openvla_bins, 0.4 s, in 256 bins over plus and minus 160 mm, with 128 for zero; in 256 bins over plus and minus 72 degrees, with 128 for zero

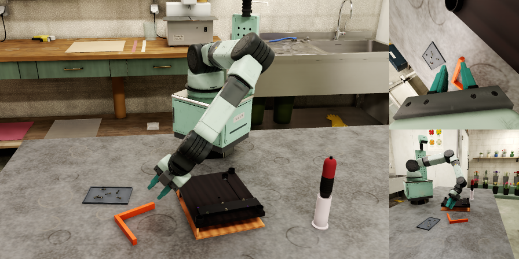R -116 187 1158, -53 62 58, 70 70 -11, 32. Camera 712, 0 -92 -40

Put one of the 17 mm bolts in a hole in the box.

96 125 143 164 93 105 87
